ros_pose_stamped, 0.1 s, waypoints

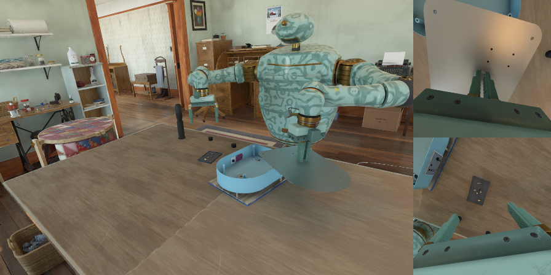R 458 -297 186, 8 7 -99, 62 -79 0, 110. L 542 204 150, 2 -6 -100, -83 56 -5, 8. Base. Camera 1293 436 535, -70 -61 -37, -63 77 -8
right_pose: {position: {x: 0.4579, y: -0.2965, z: 0.1859}, orientation: {x: -0.944, y: -0.327, z: -0.049, w: 0.018}}
right_gripper: {position: 0.1100}
left_pose: {position: {x: 0.5419, y: 0.2044, z: 0.1501}, orientation: {x: 0.470, y: -0.882, z: 0.030, w: 0.003}}
left_gripper: {position: 0.0077}
base: {forward: 0.0000, left: 0.0000, turn_left: 0.000}

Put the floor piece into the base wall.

right_pose: {position: {x: 0.4576, y: -0.2966, z: 0.1865}, orientation: {x: -0.944, y: -0.326, z: -0.051, w: 0.019}}
left_pose: {position: {x: 0.5420, y: 0.1675, z: 0.1563}, orientation: {x: 0.365, y: -0.931, z: 0.024, w: 0.001}}
left_gripper: {position: 0.0005}
